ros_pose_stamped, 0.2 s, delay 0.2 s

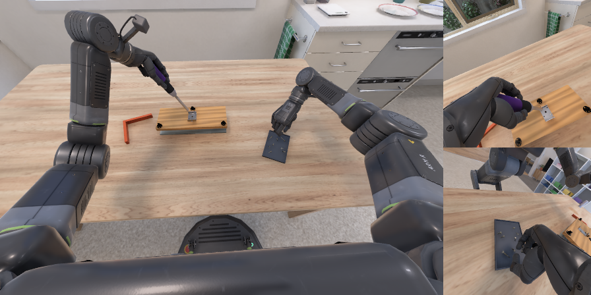R 492 -295 34, -16 -7 -98, -57 82 3, 2, tips 17 34 107, 18 59 108, 6 43 74, -10 40 66, -22 39 60. L 606 174 221, -9 -34 -94, -100 1 9, 22, tips 21 -28 124, 25 -65 126, 5 -64 125, -10 -43 56, -22 -42 51. Base. Head -3 53. Camera 111 -5 554, 53 -4 -85, -6 -100 1
right_pose: {position: {x: 0.4921, y: -0.2950, z: 0.0344}, orientation: {x: 0.297, y: -0.951, z: 0.010, w: 0.088}}
right_gripper: {position: 0.0020}
right_thumb: {thumb_x: 0.0173, thumb_y: 0.0342, thumb_z: 0.1066}
right_index: {index_x: 0.0184, index_y: 0.0591, index_z: 0.1081}
right_middle: {middle_x: 0.0064, middle_y: 0.0433, middle_z: 0.0745}
right_ring: {ring_x: -0.0096, ring_y: 0.0399, ring_z: 0.0662}
right_little: {little_x: -0.0215, little_y: 0.0391, little_z: 0.0598}
left_pose: {position: {x: 0.6061, y: 0.1742, z: 0.2211}, orientation: {x: 0.696, y: -0.696, z: 0.090, w: 0.151}}
left_gripper: {position: 0.0219}
left_thumb: {thumb_x: 0.0206, thumb_y: -0.0278, thumb_z: 0.1240}
left_index: {index_x: 0.0246, index_y: -0.0653, index_z: 0.1256}
left_middle: {middle_x: 0.0054, middle_y: -0.0639, middle_z: 0.1248}
left_ring: {ring_x: -0.0102, ring_y: -0.0430, ring_z: 0.0564}
left_little: {little_x: -0.0217, little_y: -0.0415, little_z: 0.0510}
base: {forward: 0.0000, left: 0.0000, turn_left: 0.000}
head: {pan: -0.059, tilt: 0.922}

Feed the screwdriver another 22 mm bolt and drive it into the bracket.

right_pose: {position: {x: 0.4789, y: -0.3052, z: 0.0137}, orientation: {x: 0.292, y: -0.953, z: 0.014, w: 0.084}}
right_gripper: {position: 0.0016}
right_thumb: {thumb_x: 0.0171, thumb_y: 0.0346, thumb_z: 0.1058}
right_index: {index_x: 0.0183, index_y: 0.0594, index_z: 0.1085}
right_middle: {middle_x: 0.0064, middle_y: 0.0434, middle_z: 0.0747}
right_ring: {ring_x: -0.0096, ring_y: 0.0400, ring_z: 0.0666}
right_little: {little_x: -0.0214, little_y: 0.0394, little_z: 0.0591}
left_pose: {position: {x: 0.6061, y: 0.1742, z: 0.2221}, orientation: {x: 0.696, y: -0.696, z: 0.090, w: 0.151}}
left_gripper: {position: 0.0070}
left_thumb: {thumb_x: 0.0197, thumb_y: -0.0506, thumb_z: 0.1168}
left_index: {index_x: 0.0218, index_y: -0.0517, index_z: 0.1214}
left_middle: {middle_x: 0.0056, middle_y: -0.0538, middle_z: 0.1198}
left_ring: {ring_x: -0.0102, ring_y: -0.0424, ring_z: 0.0563}
left_little: {little_x: -0.0212, little_y: -0.0410, little_z: 0.0513}
